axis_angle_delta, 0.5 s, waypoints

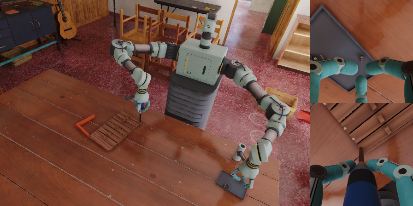R 434 -216 125, -1 -2 -100, -96 -26 1, 21, tips 0 -18 145, 17 9 146, -17 8 146. L 544 458 33, 0 0 -100, -95 32 0, 14, tips 0 15 133, 13 -7 133, -13 -8 133. Base. Camera 1289 244 997, -71 -30 -64, -45 89 8

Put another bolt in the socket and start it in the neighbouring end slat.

right position: 0.0 0.0 0.1; rotation: -0.03 -0.99 0.17 0.1; gripper: 0.6; thumb: -0.2 1.8 -1.0; index: -2.8 -1.4 -2.0; middle: 2.9 -1.4 -2.0
left position: 0.0 0.0 0.0; gripper: 1.4; thumb: 0.0 0.0 0.0; index: -0.1 0.0 0.0; middle: 0.0 0.0 0.0
base: 0.0 0.0 0.0
